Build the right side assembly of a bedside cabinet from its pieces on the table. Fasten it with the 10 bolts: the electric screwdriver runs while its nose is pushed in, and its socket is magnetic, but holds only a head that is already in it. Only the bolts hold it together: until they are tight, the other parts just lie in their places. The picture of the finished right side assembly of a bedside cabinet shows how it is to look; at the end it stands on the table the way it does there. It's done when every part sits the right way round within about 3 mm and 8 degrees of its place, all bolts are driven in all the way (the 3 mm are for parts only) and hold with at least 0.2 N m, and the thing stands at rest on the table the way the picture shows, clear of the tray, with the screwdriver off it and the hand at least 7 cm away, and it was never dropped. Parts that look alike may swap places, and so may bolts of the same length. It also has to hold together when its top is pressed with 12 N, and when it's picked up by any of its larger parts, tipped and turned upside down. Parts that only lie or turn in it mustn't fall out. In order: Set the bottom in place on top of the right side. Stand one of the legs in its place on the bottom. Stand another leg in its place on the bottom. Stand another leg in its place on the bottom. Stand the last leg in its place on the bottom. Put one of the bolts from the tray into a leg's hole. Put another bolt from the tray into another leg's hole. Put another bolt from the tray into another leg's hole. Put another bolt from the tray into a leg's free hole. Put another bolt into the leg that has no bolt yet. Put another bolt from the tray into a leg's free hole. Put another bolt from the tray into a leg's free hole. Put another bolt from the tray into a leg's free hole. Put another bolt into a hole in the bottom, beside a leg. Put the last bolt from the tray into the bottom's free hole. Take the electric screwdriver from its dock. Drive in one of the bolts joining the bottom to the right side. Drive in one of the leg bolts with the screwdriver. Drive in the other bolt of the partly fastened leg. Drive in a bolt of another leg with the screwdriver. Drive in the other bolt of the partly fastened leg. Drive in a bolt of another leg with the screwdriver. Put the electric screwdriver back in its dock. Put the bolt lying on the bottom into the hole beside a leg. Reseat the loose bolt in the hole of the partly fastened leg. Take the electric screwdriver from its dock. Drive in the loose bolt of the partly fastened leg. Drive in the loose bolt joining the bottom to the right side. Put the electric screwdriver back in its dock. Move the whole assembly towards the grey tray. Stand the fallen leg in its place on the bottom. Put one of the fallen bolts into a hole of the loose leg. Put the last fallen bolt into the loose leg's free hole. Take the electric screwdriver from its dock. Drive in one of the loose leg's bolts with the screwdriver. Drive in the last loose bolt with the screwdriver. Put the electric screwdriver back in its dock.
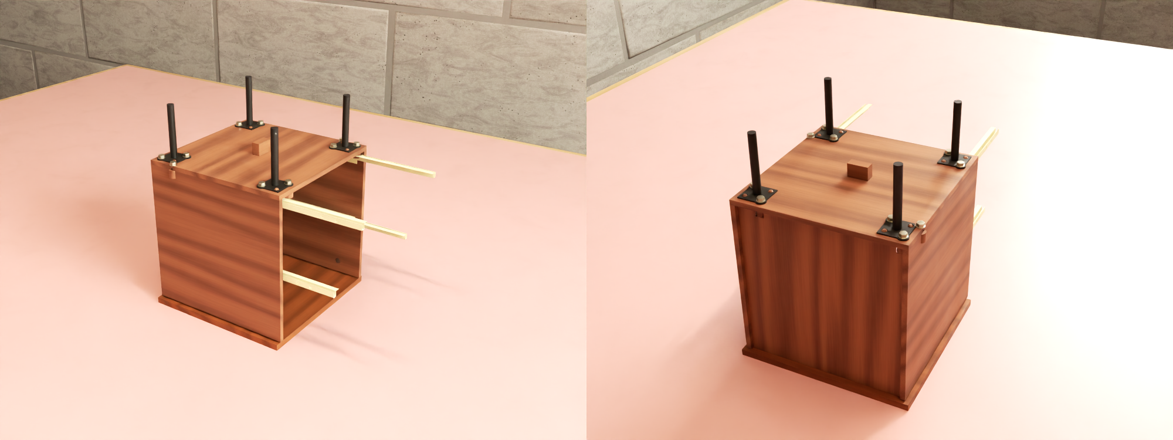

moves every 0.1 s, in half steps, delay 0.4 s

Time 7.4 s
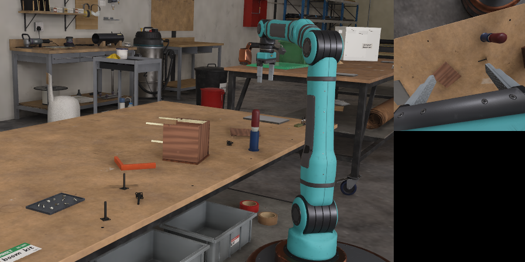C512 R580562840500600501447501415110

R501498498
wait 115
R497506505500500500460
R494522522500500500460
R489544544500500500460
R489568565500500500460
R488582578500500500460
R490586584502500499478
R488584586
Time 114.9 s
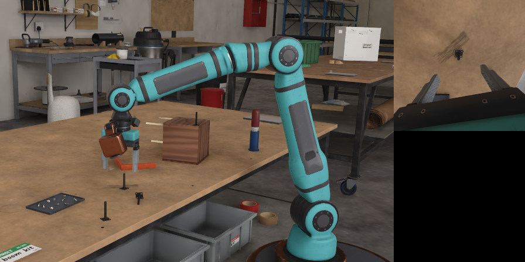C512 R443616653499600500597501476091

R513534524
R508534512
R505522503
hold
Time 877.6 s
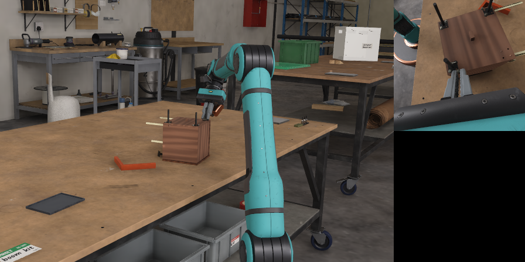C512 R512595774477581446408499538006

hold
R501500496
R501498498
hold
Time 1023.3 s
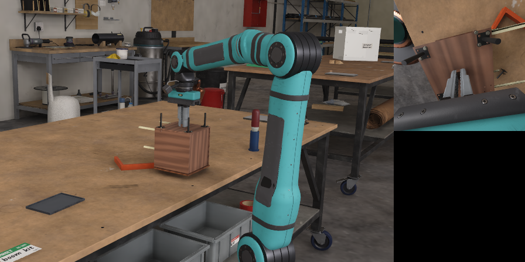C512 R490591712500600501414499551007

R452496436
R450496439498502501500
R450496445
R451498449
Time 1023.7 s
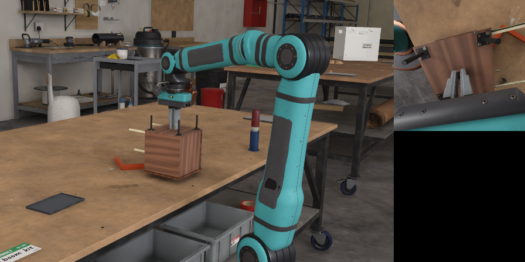C512 R483591700500600501415500552007

R450498453
R451498455
R451498457
R455500463
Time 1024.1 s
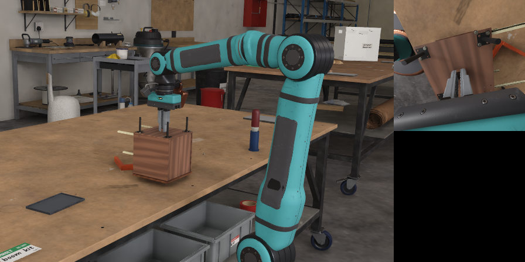C512 R474591690500600501415500553007

R461504469
R469504479
R484502488
hold
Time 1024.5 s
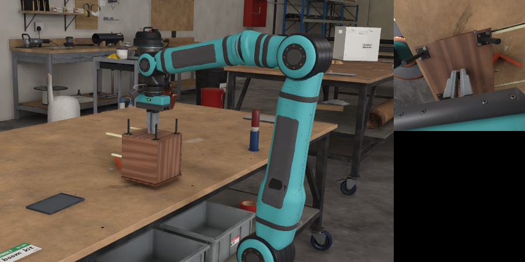C512 R465591682500600501415500553007

hold
hold
hold
hold
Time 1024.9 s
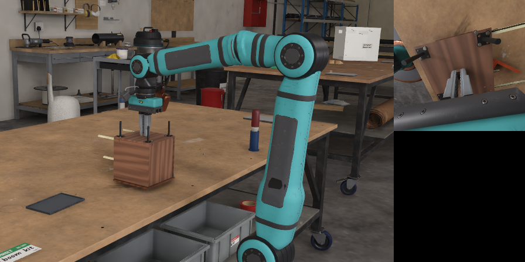C512 R460593679500600500415500553007

hold
R499498498
hold
R499500498
R502500499
R502502499
hold
R502500499
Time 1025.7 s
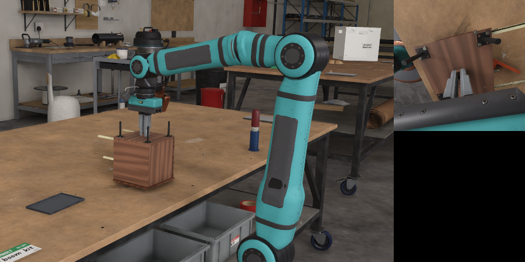C512 R460593679500600500415500553007

R502500499
R501502498
R499502498
hold
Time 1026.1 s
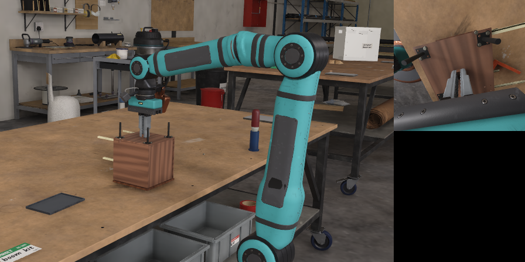C512 R460594679500600500415500553007

R500502500
R500502500501500502500
hold
R502498499500500500500
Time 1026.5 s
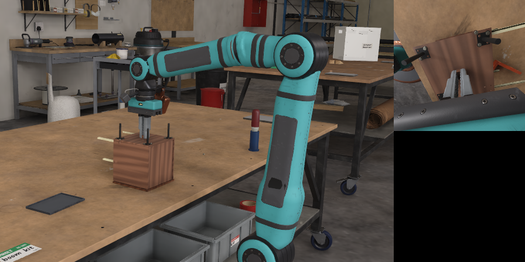C512 R460595679500600500415500553007

R502498499500500500500
hold
hold
hold
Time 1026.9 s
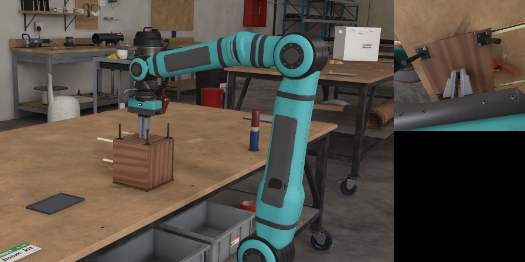C512 R459595679500600501415500553007

hold
R502498499500500500519
hold
hold
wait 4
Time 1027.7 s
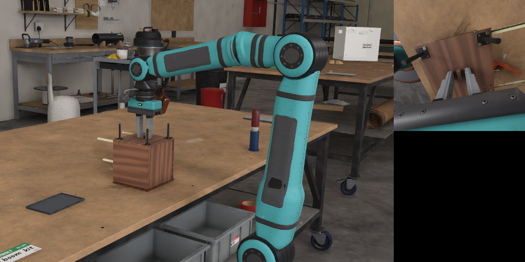C512 R460595679500600500415500553026

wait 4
R502494499
R502472499
R501448498501500502500
R503436497
R503440497
R504460499
hold
hold
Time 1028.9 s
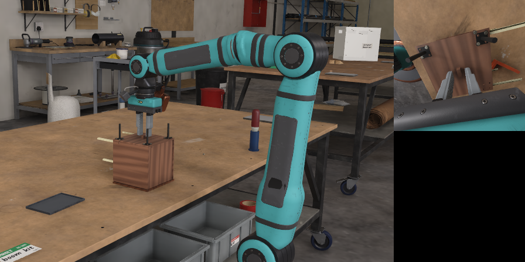C512 R460591679500600500415500553026

hold
hold
hold
hold
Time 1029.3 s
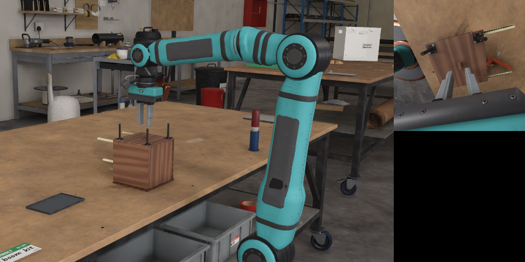C512 R460583679499600501415499553026

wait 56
R502498499500500500540
R504498514499488502540
R505496534498474507540
R507496562495456514535
R508496583495442520500
R508498597496434524500
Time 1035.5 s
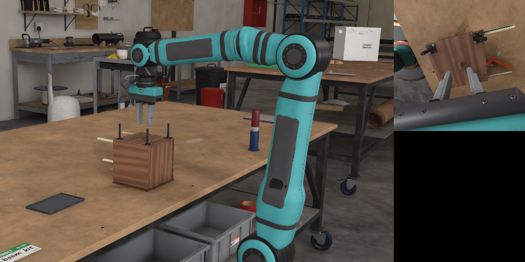C512 R460583679499600501415499553045

R507500602497430528500
R505506602500430529500
R504508600502430531500
R504514598506430529500
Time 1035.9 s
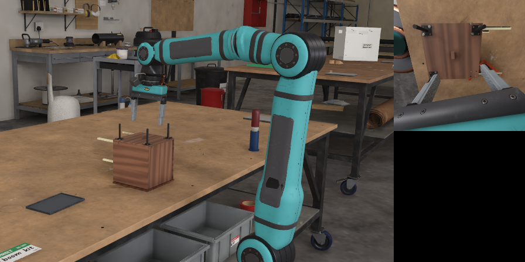C512 R461583690492600497404493529091

R503516595508432531500
R504522592511432532500
R507526587513434534500
R509536585516434535500
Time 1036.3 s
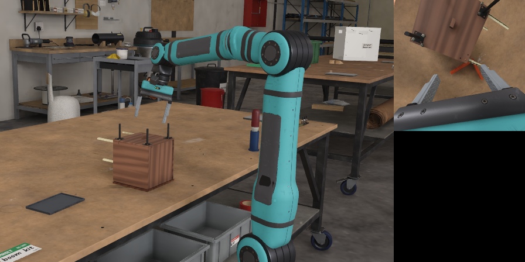C512 R462584708478597490404477487091

R506544581516436537500
R505550579518436537500
R504552578521438538500
R504554576523440539500
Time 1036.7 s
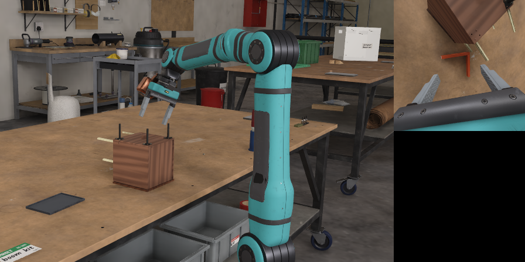C512 R463589724465592484423462449091

R500556575524440541500
R495560574526442541500
R493564572528444542500
R498566569530446544500
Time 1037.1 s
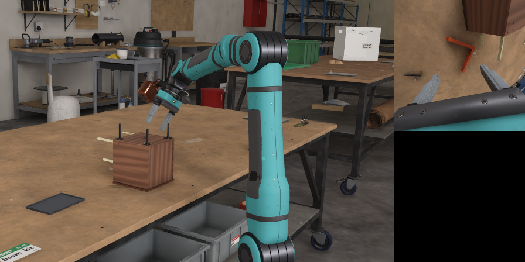C512 R464598738453586478457456421091

R504564567532448543500
R506564569535450544500
R504562569535452544500
R504556559529460538500
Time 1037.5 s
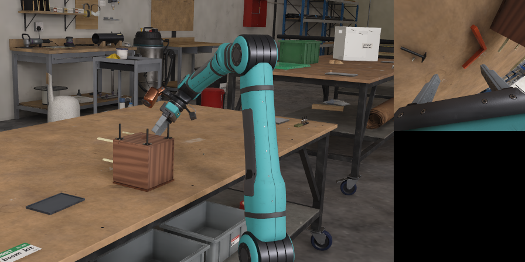C512 R463608751442576472498465406091

R504542545522470529500
R504524524515484519500
R505510509
R502500499503498503500
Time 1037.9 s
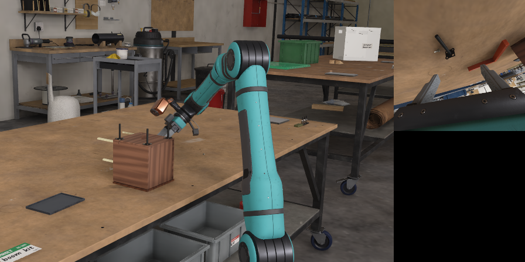C512 R464620763432566468533488406091

hold
hold
hold
hold
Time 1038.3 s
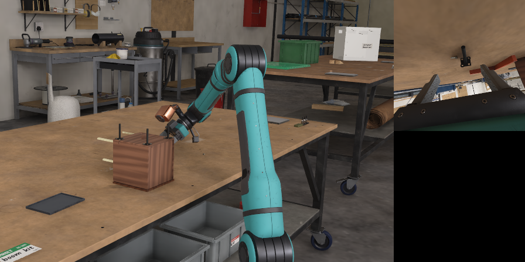C512 R465625768429561466543501410091

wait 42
R510500497500500500460
R528510495500502500460
R544516494502502499460
R550518493501502498475
R542514495501502498500
R526514495
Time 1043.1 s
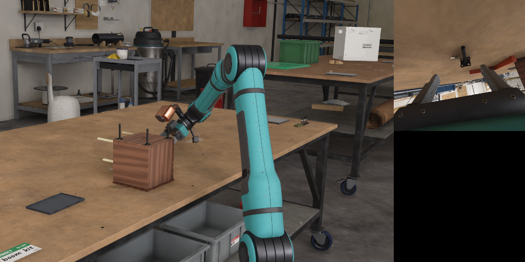C512 R465625768429561466544500410083

R512514497
R504512499
R500510500
R500508500
